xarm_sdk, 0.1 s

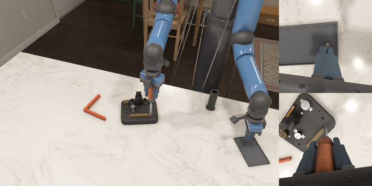R 515 95 932, 0 0 -100, -26 97 0, 32. L 277 481 791, -5 8 -100, -75 -66 -1, 2. Base. Camera 1082 658 1674, -49 -55 -68, -75 66 0
right.set_servo_cartesian([515.4, 95.0, 932.1, -179.8, -0.1, -165.2])
right.set_gripper_position(286)
left.set_servo_cartesian([276.6, 481.3, 791.5, -179.5, 5.4, -48.6])
left.set_gripper_position(15)
base.move(0.0, 0.0, 0.0)

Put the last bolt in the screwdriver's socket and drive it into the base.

right.set_servo_cartesian([515.4, 95.0, 928.4, -180.1, 0.2, -165.2])
right.set_gripper_position(0)
left.set_servo_cartesian([296.4, 442.5, 795.3, -178.4, -1.6, -51.6])
left.set_gripper_position(0)
base.move(-0.1, 0.0, 0.0)
